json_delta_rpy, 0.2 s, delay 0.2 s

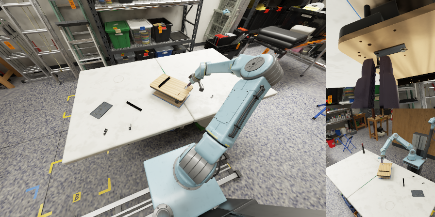R 580 -261 122, 39 20 -90, -42 91 1, 7. Base. Camera 11 159 676, 59 -21 -78, -34 -94 0

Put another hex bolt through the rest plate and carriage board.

{"arm": {"grip": 0.11}}
